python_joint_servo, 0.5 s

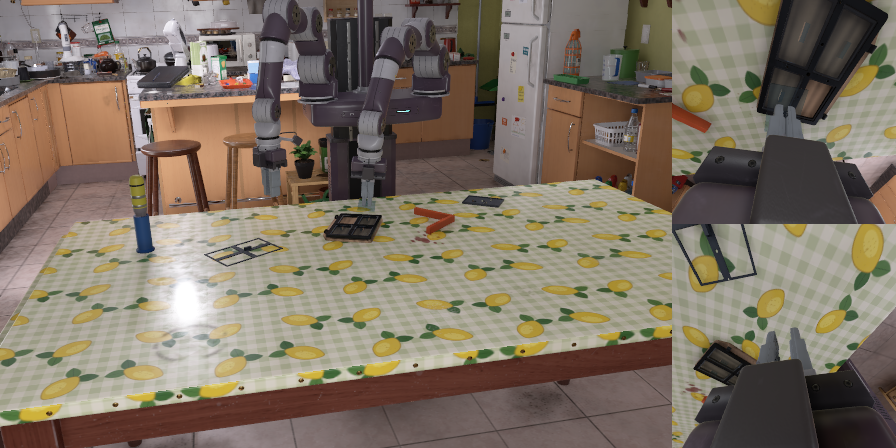R joints 30 34 34 91 1 21 27, 390 -381 111, 0 1 -100, -85 -52 -1, 20. L joints -38 55 28 59 8 39 15, 427 -118 71, -8 -5 -100, -27 -96 7, 5. Torso joints 752. Base. Camera 2105 -515 602, -93 17 -33, 19 98 -3
right.servo_j([0.530, 0.593, 0.587, 1.590, 0.014, 0.369, 0.478])
right.gripper.move(0.020)
left.servo_j([-0.657, 0.963, 0.495, 1.036, 0.140, 0.683, 0.268])
left.gripper.move(0.005)
torso.move(0.752)
base.move(0.000, 0.000, 0.000)

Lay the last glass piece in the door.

right.servo_j([0.529, 0.593, 0.587, 1.591, 0.015, 0.369, 0.478])
left.servo_j([-0.753, 1.115, 0.424, 0.898, 0.154, 0.735, 0.222])
left.gripper.move(0.000)
